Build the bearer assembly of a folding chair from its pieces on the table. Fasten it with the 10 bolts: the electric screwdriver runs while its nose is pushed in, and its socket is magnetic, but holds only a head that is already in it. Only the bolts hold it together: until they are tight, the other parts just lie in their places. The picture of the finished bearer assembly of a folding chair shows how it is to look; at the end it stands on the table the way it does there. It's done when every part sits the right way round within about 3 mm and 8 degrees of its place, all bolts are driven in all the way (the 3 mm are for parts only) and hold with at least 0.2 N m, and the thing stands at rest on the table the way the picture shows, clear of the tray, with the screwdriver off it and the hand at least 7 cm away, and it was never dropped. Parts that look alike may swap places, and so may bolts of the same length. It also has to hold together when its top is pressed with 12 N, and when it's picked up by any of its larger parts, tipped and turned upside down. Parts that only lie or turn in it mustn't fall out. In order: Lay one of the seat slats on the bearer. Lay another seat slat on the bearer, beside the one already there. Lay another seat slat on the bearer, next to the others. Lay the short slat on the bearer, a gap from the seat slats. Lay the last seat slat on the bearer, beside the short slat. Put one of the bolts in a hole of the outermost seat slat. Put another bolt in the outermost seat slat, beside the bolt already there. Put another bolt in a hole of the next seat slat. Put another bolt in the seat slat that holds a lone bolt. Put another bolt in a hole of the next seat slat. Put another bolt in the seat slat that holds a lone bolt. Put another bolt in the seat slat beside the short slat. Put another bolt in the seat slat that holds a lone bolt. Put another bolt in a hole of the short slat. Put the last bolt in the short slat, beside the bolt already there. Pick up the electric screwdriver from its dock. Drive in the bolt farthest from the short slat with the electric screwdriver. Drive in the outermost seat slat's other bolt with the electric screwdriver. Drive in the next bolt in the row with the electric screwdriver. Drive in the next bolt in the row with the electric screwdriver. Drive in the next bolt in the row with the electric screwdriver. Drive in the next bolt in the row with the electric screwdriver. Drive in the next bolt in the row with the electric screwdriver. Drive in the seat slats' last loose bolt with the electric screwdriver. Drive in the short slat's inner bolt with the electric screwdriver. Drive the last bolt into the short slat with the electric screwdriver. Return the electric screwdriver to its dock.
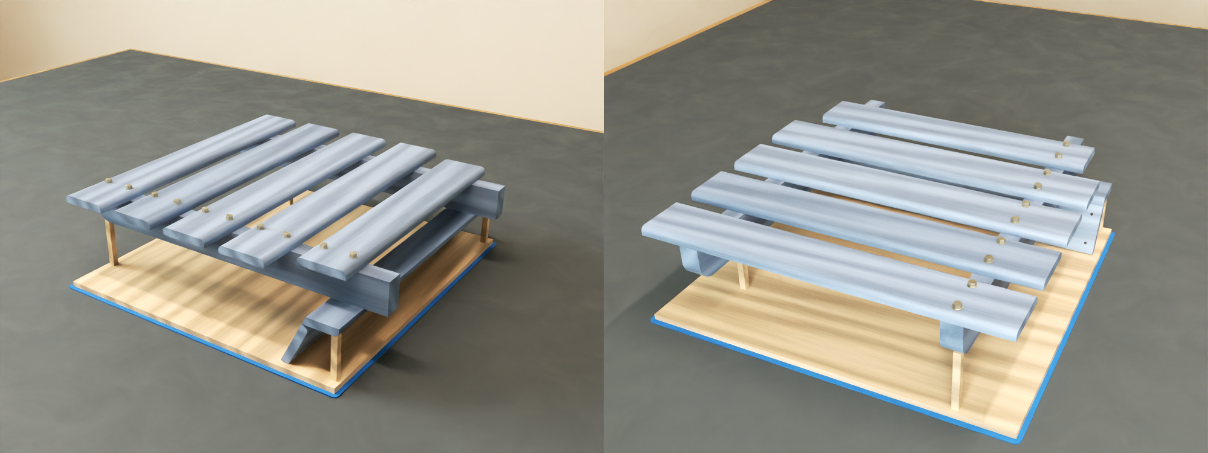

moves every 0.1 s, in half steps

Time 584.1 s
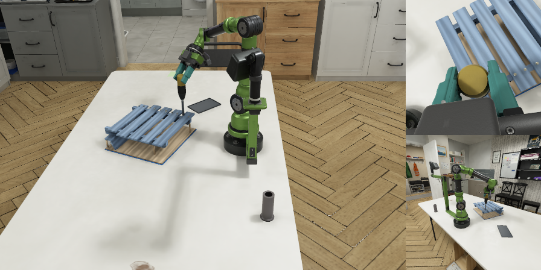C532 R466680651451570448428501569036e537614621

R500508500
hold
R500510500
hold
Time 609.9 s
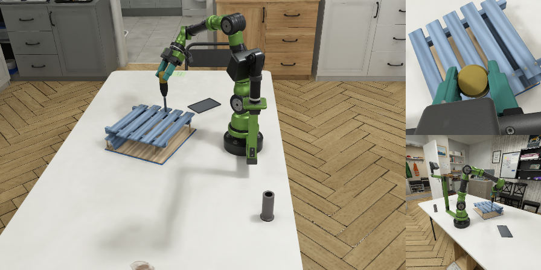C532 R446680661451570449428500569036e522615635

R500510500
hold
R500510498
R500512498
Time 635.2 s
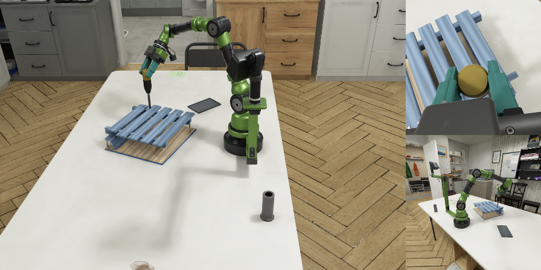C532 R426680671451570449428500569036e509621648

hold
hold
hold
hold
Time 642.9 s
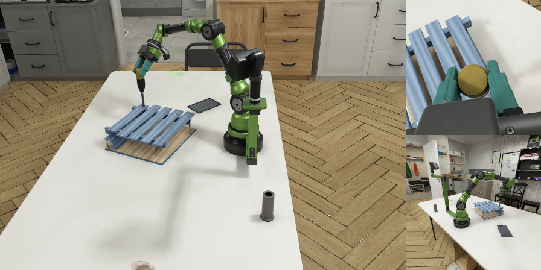C532 R419680674451570449428500569036e503626652

hold
R500514500
hold
hold
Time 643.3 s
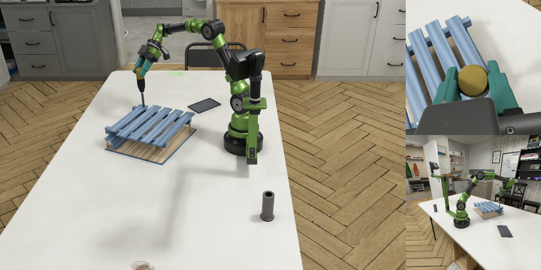C532 R419680674451570449428500569036e503625652

R500514500
hold
R500514500
hold
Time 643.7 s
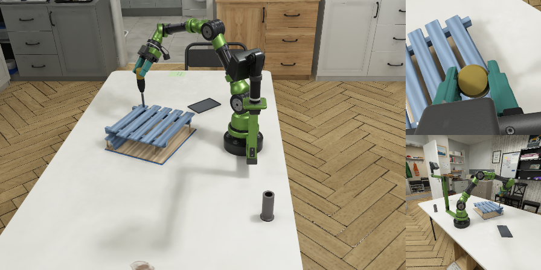C532 R419680674451570449428500569036e503625652

R500514500
hold
R500516502
hold
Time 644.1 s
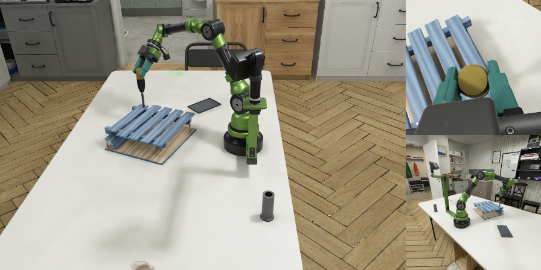C532 R419681674451570449428500569036e503626652

hold
hold
hold
hold
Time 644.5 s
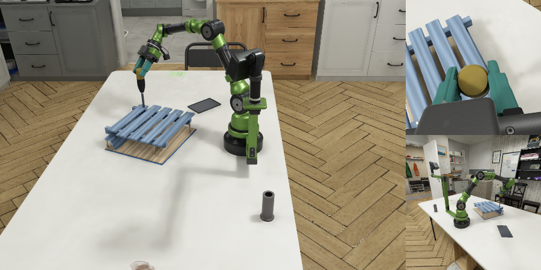C532 R419681674451570448427500569036e503626653

hold
hold
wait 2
R500512500
R500502500
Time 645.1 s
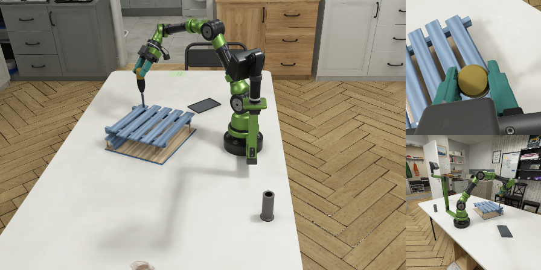C532 R419681674451570449428500569036e503626652

R498492500
R496486503
R495484505
R488480509
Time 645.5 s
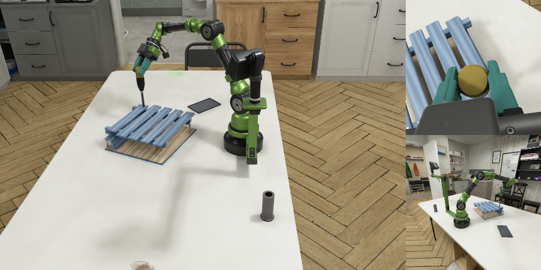C532 R418678675451571449428500569036e503626653

R481486508
R477492509
R480496510
R488500509
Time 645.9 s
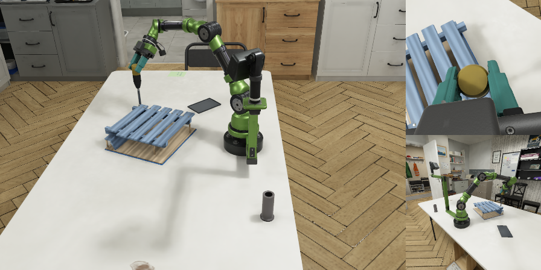C532 R414676677451571449428500569036e500628655

R493502504
R496502501
R498504500
R500504500
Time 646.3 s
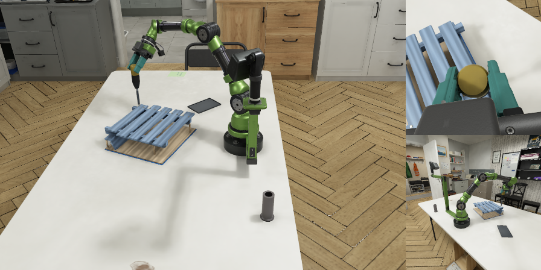C532 R412677677451571449428500569036e499629655

R502504500
R502504500
R502508502
R500510502
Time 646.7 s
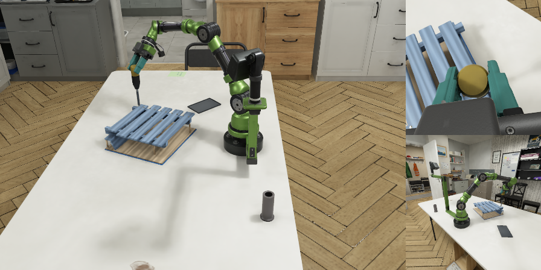C532 R413678677451570449428500569036e499629655

R500510502
R500512502
hold
R500512502
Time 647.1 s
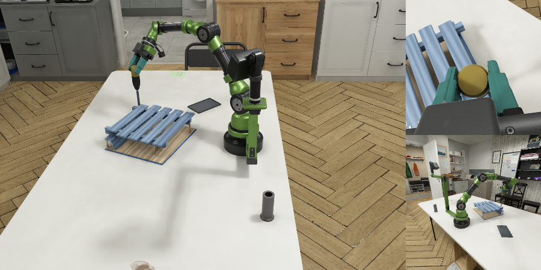C532 R413678677451570449428500569036e499629656

R500512500
R500512500
hold
R500512502
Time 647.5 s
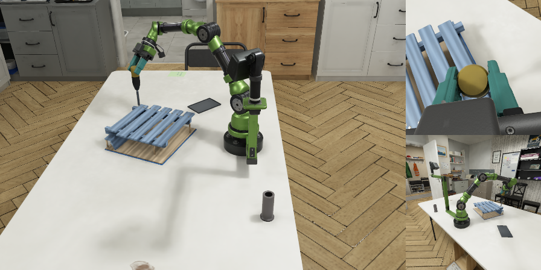C532 R413679677451570449428500569036e499629656

hold
hold
hold
hold
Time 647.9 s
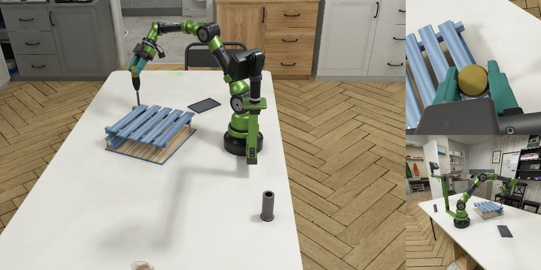C532 R413679677451570449428500569036e499629656

hold
R500510500
R500512500
R500516500
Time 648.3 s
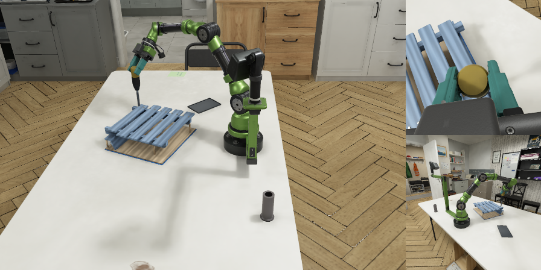C532 R413679677451570449428500569036e499629656

hold
hold
hold
R500514502
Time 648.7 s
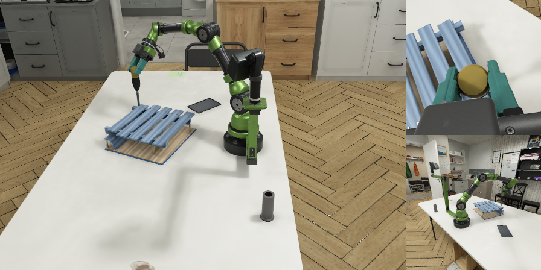C532 R413680677451570449428500569036e499629656

hold
hold
R500514500
hold
